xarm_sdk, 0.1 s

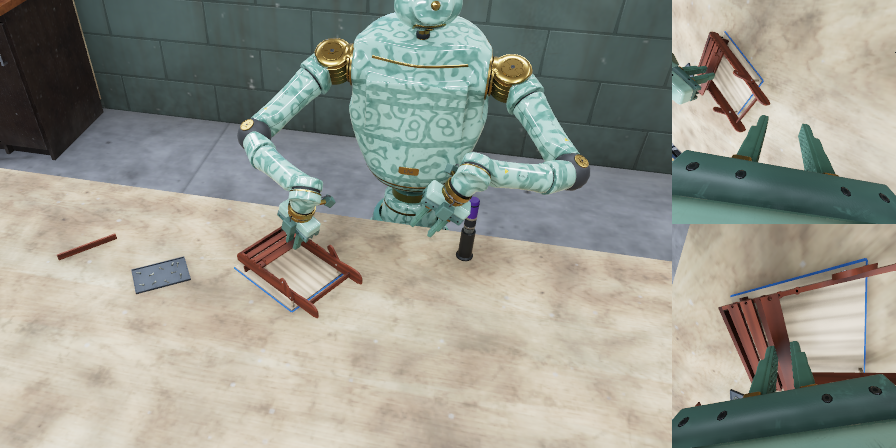R 477 -262 105, -15 -24 -96, 50 82 -28, 18. L 467 76 212, 0 -50 -87, 0 87 -50, 41. Base. Camera 1658 133 1214, -74 -17 -65, -22 97 0
right.set_servo_cartesian([477.3, -261.5, 104.8, -163.7, 0.0, 148.7])
right.set_gripper_position(139)
left.set_servo_cartesian([467.2, 75.7, 211.6, -150.2, 0.2, -179.8])
left.set_gripper_position(315)
base.move(0.0, 0.0, 0.0)

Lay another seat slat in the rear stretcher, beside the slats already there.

right.set_servo_cartesian([477.1, -260.8, 103.4, -163.9, 0.0, 148.8])
right.set_gripper_position(104)
left.set_servo_cartesian([467.2, 75.6, 211.6, -150.2, 0.2, -179.8])
base.move(0.1, 0.3, 0.0)
